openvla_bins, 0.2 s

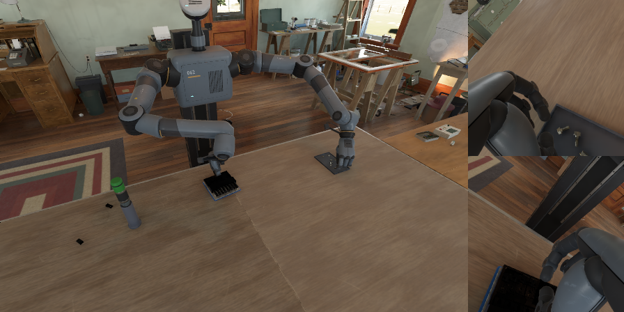R -79 67 992, 1 80 60, -29 -57 77, 0, tips 17 34 108, 25 55 110, 6 45 63, -14 43 56. L 495 47 1084, 1 80 60, 12 -60 79, 5, tips 17 -31 108, 25 -61 109, 6 -44 75, -13 -40 67. Base. Camera 722, -2 -80 -60

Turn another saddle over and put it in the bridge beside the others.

139 121 150 128 127 125 0 128 128 128 128 128 128 128 128 128 128 128 128 128 128 128 128 128 128 12 128 128 128 128 128 128 128 128 128 128 128 128 128 128 128
